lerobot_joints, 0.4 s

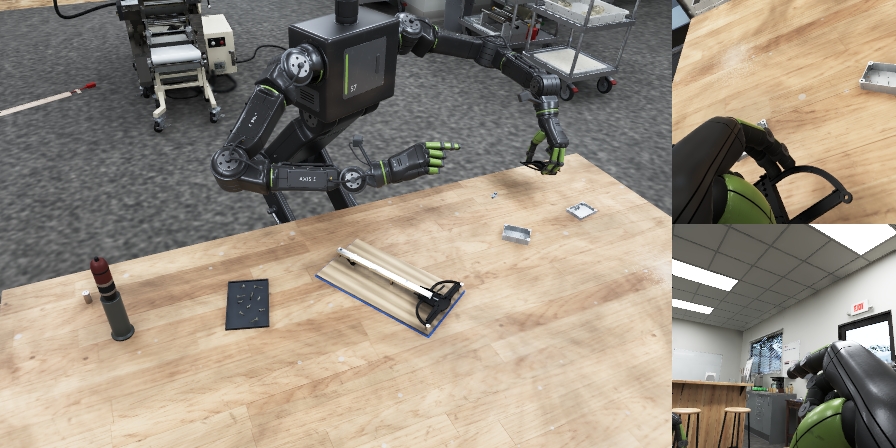R joints 31 59 -48 115 28 15 64, 466 -94 233, 29 90 -33, 57 11 81, 68, tips 15 -10 124, 15 102 125, 6 44 75, -10 40 66, -21 39 59. L joints 57 62 -59 93 78 -55 21, 536 287 93, -9 -25 -96, -98 20 4, 48, tips 16 -15 125, 24 -77 125, 6 -78 125, -10 -42 57, -22 -41 52. Torso joints 360. Base. Camera 1116 -1031 907, -58 53 -62, 67 74 1
{"right_j1.pos": 30.8, "right_j2.pos": 58.8, "right_j3.pos": -47.8, "right_j4.pos": 115.2, "right_j5.pos": 27.5, "right_j6.pos": 15.3, "right_j7.pos": 64.1, "right_grip.pos": 70, "right_thumb_x.pos": 15.1, "right_thumb_y.pos": -9.6, "right_thumb_z.pos": 123.8, "right_index_x.pos": 15.3, "right_index_y.pos": 102.3, "right_index_z.pos": 124.8, "right_middle_x.pos": 6.4, "right_middle_y.pos": 43.6, "right_middle_z.pos": 74.7, "right_ring_x.pos": -9.7, "right_ring_y.pos": 40.3, "right_ring_z.pos": 65.9, "right_little_x.pos": -21.1, "right_little_y.pos": 38.9, "right_little_z.pos": 59.4, "left_j1.pos": 57.4, "left_j2.pos": 61.5, "left_j3.pos": -59.4, "left_j4.pos": 93.5, "left_j5.pos": 78.5, "left_j6.pos": -55.0, "left_j7.pos": 20.5, "left_grip.pos": 50, "left_thumb_x.pos": 15.6, "left_thumb_y.pos": -14.9, "left_thumb_z.pos": 124.6, "left_index_x.pos": 24.0, "left_index_y.pos": -76.8, "left_index_z.pos": 125.4, "left_middle_x.pos": 6.4, "left_middle_y.pos": -78.3, "left_middle_z.pos": 125.1, "left_ring_x.pos": -10.1, "left_ring_y.pos": -42.3, "left_ring_z.pos": 57.2, "left_little_x.pos": -21.7, "left_little_y.pos": -41.2, "left_little_z.pos": 52.1, "t1.pos": 360.3, "forward.pos": 0.0, "left.pos": 0.0, "turn_left.pos": 0.0}

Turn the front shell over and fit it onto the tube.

{"right_j1.pos": 25.5, "right_j2.pos": 41.4, "right_j3.pos": -44.2, "right_j4.pos": 109.2, "right_j5.pos": 26.3, "right_j6.pos": 18.5, "right_j7.pos": 56.1, "right_grip.pos": 43, "right_thumb_x.pos": 15.3, "right_thumb_y.pos": 8.7, "right_thumb_z.pos": 124.1, "right_index_x.pos": 15.4, "right_index_y.pos": 83.2, "right_index_z.pos": 124.8, "right_middle_x.pos": 6.5, "right_middle_y.pos": 43.6, "right_middle_z.pos": 74.6, "right_ring_x.pos": -9.8, "right_ring_y.pos": 40.4, "right_ring_z.pos": 66.4, "right_little_x.pos": -21.3, "right_little_y.pos": 38.9, "right_little_z.pos": 59.7, "left_j1.pos": 58.4, "left_j2.pos": 56.6, "left_j3.pos": -53.6, "left_j4.pos": 90.7, "left_j5.pos": 95.8, "left_j6.pos": -59.7, "left_j7.pos": 32.3, "left_grip.pos": 34, "left_thumb_x.pos": 16.0, "left_thumb_y.pos": -22.9, "left_thumb_z.pos": 123.5, "left_index_x.pos": 23.9, "left_index_y.pos": -73.0, "left_index_z.pos": 124.4, "left_middle_x.pos": 6.3, "left_middle_y.pos": -75.0, "left_middle_z.pos": 124.0, "left_ring_x.pos": -10.2, "left_ring_y.pos": -42.5, "left_ring_z.pos": 57.0, "left_little_x.pos": -21.3, "left_little_y.pos": -40.7, "left_little_z.pos": 52.7, "t1.pos": 360.3, "forward.pos": 0.0, "left.pos": 0.0, "turn_left.pos": 0.0}
